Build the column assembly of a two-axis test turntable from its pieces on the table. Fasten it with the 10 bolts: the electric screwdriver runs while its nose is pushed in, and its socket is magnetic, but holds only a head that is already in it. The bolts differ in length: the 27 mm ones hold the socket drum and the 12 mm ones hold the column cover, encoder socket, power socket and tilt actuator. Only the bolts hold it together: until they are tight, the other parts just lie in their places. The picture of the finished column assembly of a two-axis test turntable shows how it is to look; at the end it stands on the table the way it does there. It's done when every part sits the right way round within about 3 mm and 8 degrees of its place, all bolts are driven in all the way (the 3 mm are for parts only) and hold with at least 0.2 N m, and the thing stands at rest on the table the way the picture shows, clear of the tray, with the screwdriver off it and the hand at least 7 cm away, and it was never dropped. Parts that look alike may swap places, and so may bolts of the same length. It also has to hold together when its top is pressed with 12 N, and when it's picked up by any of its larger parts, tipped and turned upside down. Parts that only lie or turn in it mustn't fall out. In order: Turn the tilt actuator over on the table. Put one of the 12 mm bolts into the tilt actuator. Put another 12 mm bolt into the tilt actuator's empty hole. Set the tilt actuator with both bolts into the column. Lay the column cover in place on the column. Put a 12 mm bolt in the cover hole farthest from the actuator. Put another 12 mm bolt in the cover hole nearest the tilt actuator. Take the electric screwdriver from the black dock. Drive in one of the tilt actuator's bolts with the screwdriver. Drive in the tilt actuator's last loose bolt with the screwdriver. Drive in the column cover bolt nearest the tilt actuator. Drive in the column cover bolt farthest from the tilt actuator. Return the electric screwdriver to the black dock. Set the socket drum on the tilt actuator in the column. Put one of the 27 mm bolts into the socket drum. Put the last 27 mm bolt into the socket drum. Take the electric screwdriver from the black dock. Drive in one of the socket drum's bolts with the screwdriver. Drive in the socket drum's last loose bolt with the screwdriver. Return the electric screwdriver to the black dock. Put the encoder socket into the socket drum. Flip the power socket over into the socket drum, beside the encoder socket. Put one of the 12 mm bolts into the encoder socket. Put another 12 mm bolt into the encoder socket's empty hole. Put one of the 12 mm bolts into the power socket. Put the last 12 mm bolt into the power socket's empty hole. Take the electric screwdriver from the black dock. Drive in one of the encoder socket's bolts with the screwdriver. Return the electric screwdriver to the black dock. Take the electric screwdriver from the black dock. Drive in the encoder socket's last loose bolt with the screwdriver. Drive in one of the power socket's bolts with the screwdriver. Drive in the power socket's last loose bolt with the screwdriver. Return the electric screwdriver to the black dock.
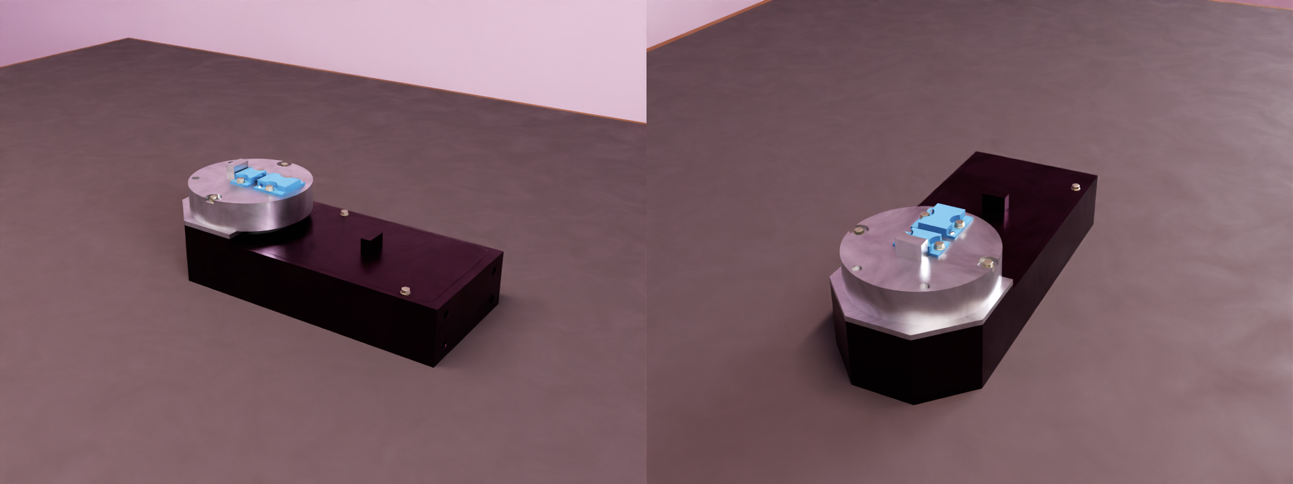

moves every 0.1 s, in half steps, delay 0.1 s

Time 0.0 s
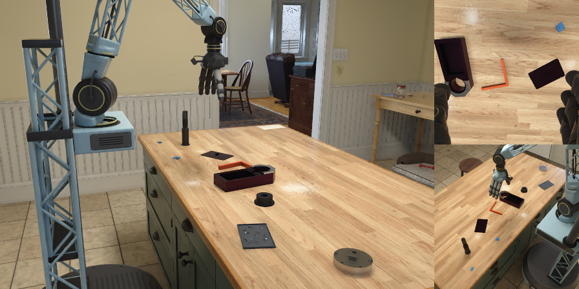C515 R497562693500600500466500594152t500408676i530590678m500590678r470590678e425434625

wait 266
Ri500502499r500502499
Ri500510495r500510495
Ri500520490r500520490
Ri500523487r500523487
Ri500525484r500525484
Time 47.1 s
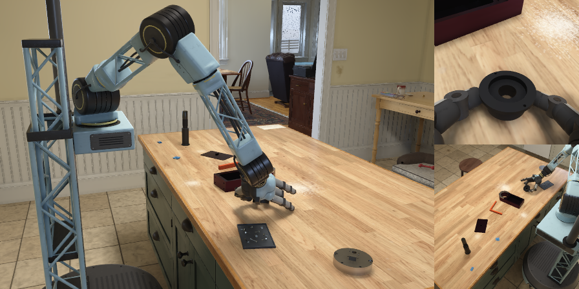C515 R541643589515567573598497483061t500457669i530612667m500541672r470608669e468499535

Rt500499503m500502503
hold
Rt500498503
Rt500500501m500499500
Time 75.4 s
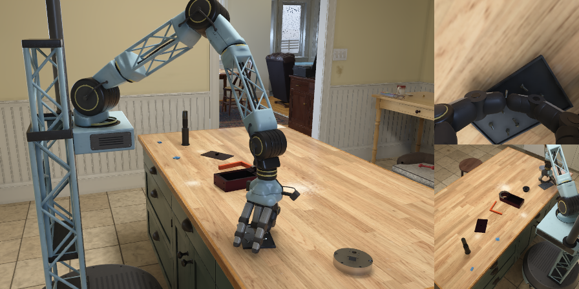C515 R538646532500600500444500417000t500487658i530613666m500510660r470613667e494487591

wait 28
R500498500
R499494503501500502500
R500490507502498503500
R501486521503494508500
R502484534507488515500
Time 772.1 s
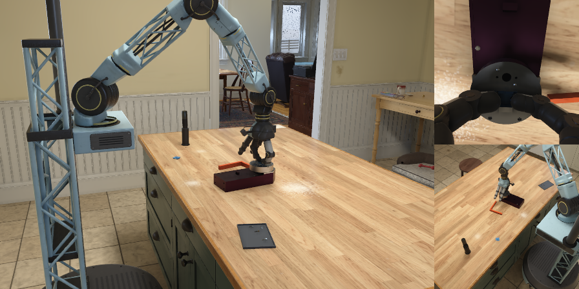C515 R548629655501600500456500590012t500480659i530625657m500516661r470622659e486472613

Ri500495504r500498501
Rt500502499i500494505m500495498r500497502
Ri500495504r500497502
Ri500493505m500496498
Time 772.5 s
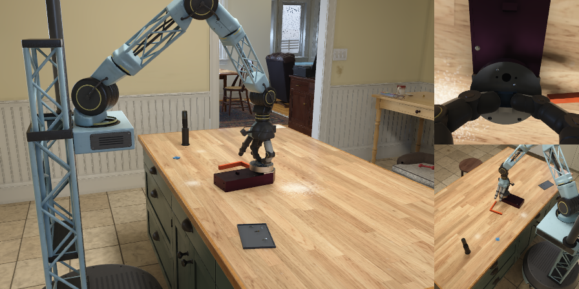C515 R548630655500600500456500590012t500480658i530620661m500515661r470616665e486472613

Ri500493505r500502498
Ri500493505
hold
Rr500505496
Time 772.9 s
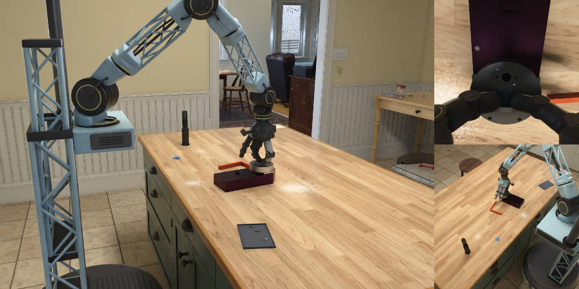C515 R548629655500600500456500590012t500480658i530613666m500515661r470611668e486472613

Rt500501500i500501499m500499500r500502498
Rt500499500i500502498m500501500r500501499
hold
Rt500498500m500501500r500503498
Rt500497500i500503498m500504500r500507495
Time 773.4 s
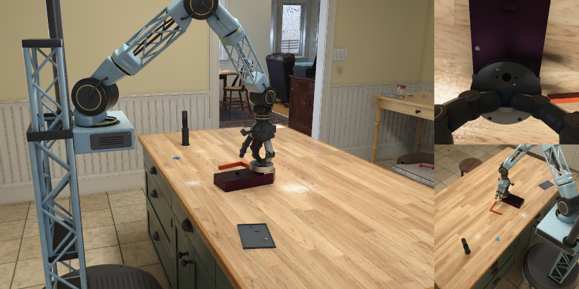C515 R548629655501600500456500590013t500480658i530613666m500516661r470608670e486472613

Rt500495500i500507496m500507500r500511492
Ri500507495r500509494
Rt500498499i500507494
Ri500505496r500507494
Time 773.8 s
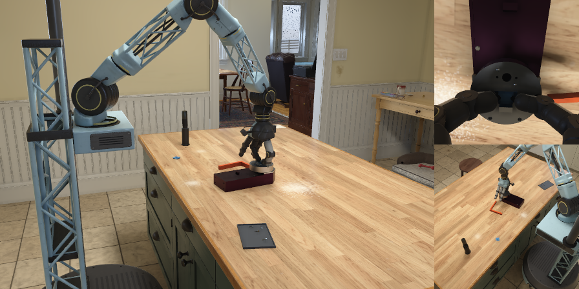C515 R548629655500600500456500590022t500476658i530619662m500521661r470615665e486472613

Rr500508493
R499492498i500502498m500500499
R499484498
R500476500i500500499
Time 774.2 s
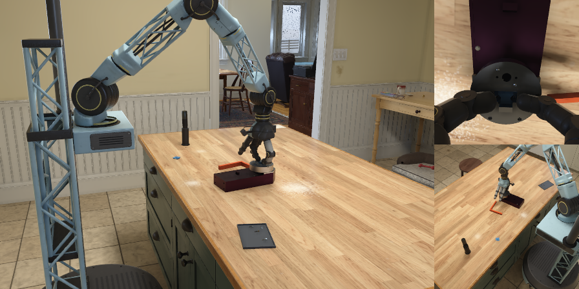C515 R548629655500600500456500590024t500475657i530625657m500523661r470623659e486471613

R501472502i500505496r500501499
R501472502i500505496
R501476502
hold
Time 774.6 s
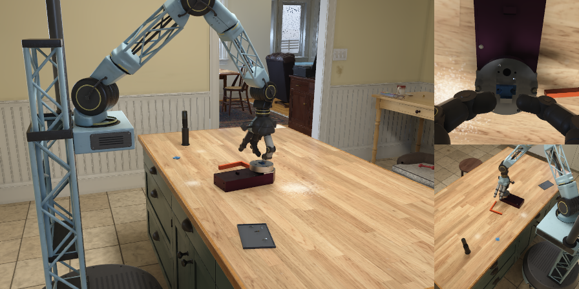C515 R548624655501600500456500590024t500475657i530622659m500523660r470624657e483468612

R500496500
hold
hold
hold
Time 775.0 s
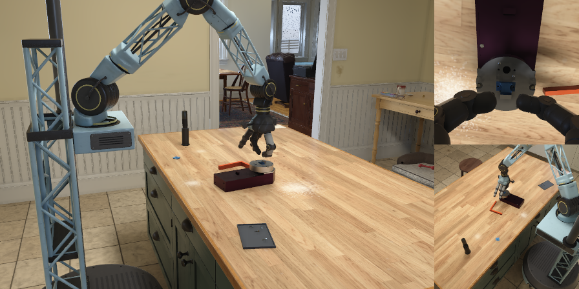C515 R548622655501600500456500590024t500475657i530625657m500523660r470625657e482468612

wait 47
R497496502
R493492507500502500500t500499500m500501500
R478490518500506500500t500498500m500502500
R463492528500510500500
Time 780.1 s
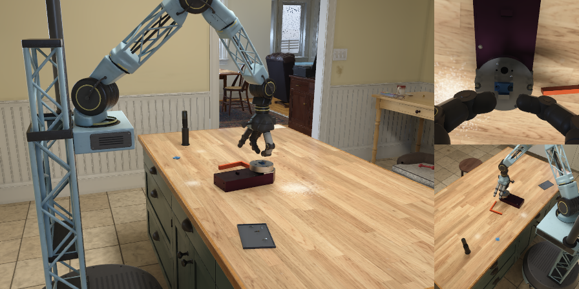C515 R547621656500600500457500590025t500475657i530625657m500523660r470625657e482467612

R447494540500516500500
R434500550500520500500
R426504560500522500500
R422508564501522502500
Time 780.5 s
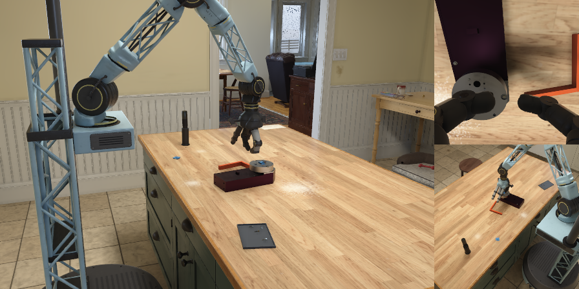C515 R535620665501600500468500595028t500473657i530625657m500524660r470625657e477462619

R422510564501522502500
R423512562500522500500
R423512562500524500500
R420510564500524500500
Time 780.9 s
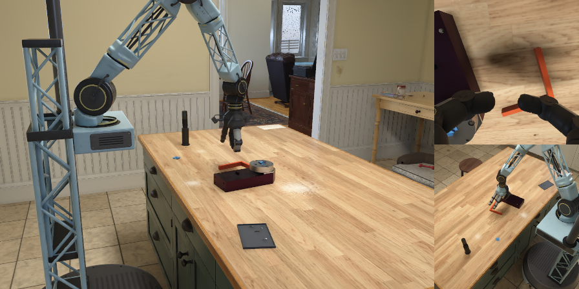C515 R518623679501600500485500599028t500473657i530625657m500524660r470625657e472459632

R418512562501522502500
R420514561501522502500
R424514559500524500500
R425514561498524501500
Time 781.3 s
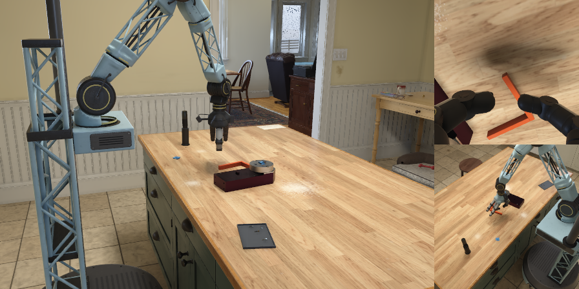C515 R502626692501600500502500600028t500473657i530625657m500524660r470625657e465456645

R423512562500522500500
R421512563501522502500
R420510561500522500500
R420512561500522500500
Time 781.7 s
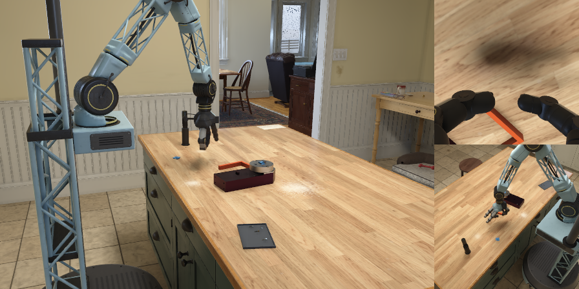C515 R485628705500600500520500598028t500473657i530625657m500524660r470625657e457456659

R421512558500522500500
R421510558501524502500
R422508560501524502500
R422508560500522500500
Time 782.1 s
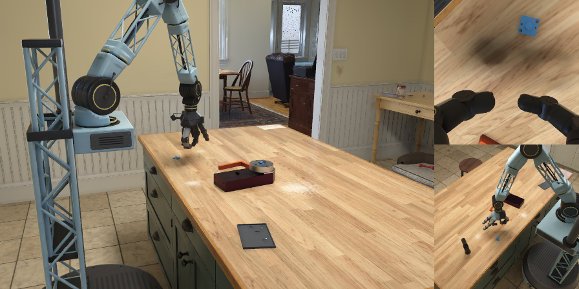C515 R468631718500600500537500593028t500473657i530625657m500524660r470625657e447456673

R432510554500520500500
R441510546500516500500
R458508531500512500500
R469504522500508500500
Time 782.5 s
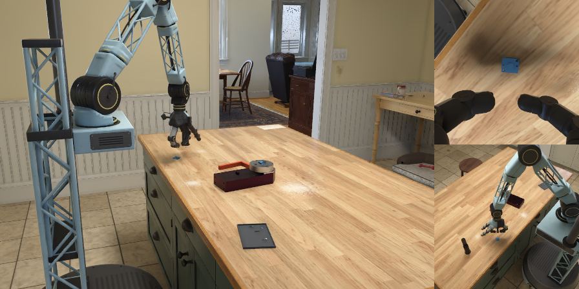C515 R455633728500600499549500587028t500473657i530625657m500524660r470625657e437458683

R484502512503504501500
R496500505503502501500
R500500500
R500500500500500500500
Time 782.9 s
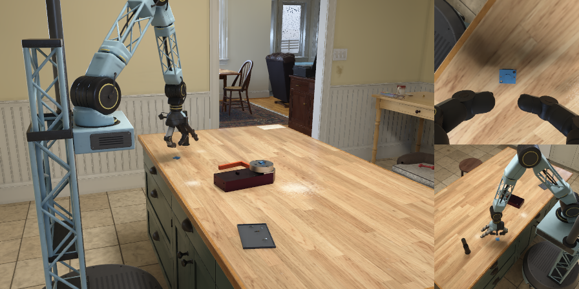C515 R452633731500600500552500585028t500473657i530625657m500524660r470625657e434458686

hold
hold
R499498498
hold
hold
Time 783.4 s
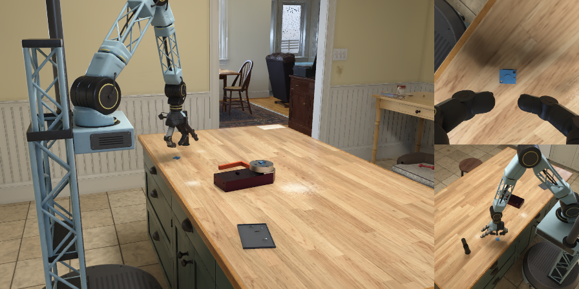C515 R452633730500600500552500585028t500473657i530625657m500524660r470625657e434458686

R500500500
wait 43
Rt500499500m500501500
R500502500499506498500t500497500m500503500
R499502503498514497500
R498504504497524495500
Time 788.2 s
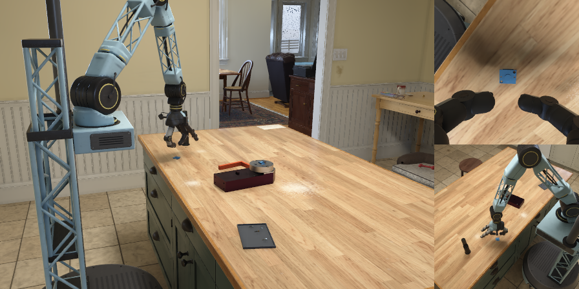C515 R452633730501600500553500585029t500473657i530625657m500525660r470625657e434458687

R497506502495532491500
R498508501491542489500
R498510504490552487500
R499512506490556487500
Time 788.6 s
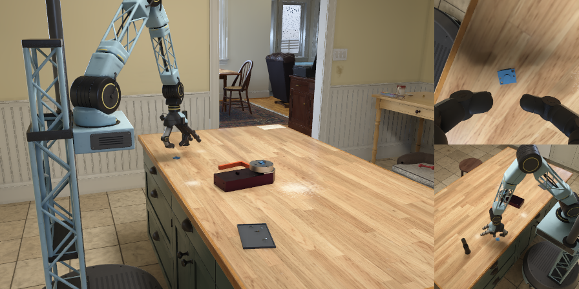C515 R451635731505600495571500570033t500471657i530625657m500527660r470625657e425460693

R498512504487554487500
R499512503485554488500
R498514504485554491500
R500514504486554492500
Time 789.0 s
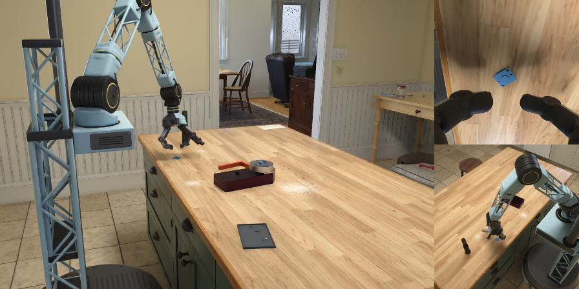C515 R451637731509598484593497536033t500471657i530625657m500527660r470625657e412465703

R500512504485554495500e485538537
R499512503483552496500
R501512502485550498500
R502514503486550499500
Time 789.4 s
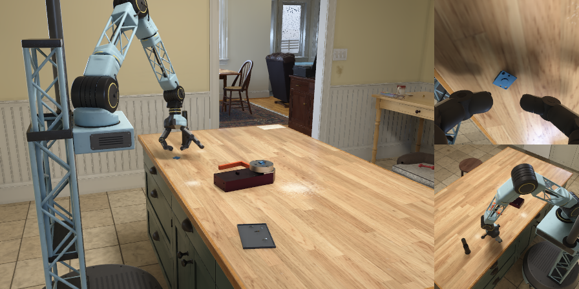C515 R451640732504595470600495497033t500471657i530625657m500527660r470625657e408473712

R502514503485548502500
R504514502487542501500
R502514499489534502500
R501514497494522501500
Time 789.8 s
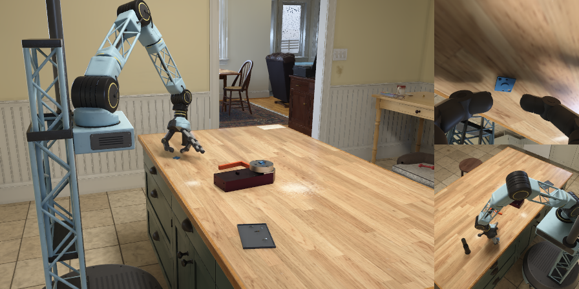C515 R451642733492592461593493464033t500471657i530625657m500527660r470625657e410481718

R503510501497512502500
R498506501498506501500
R498502501
R500500500
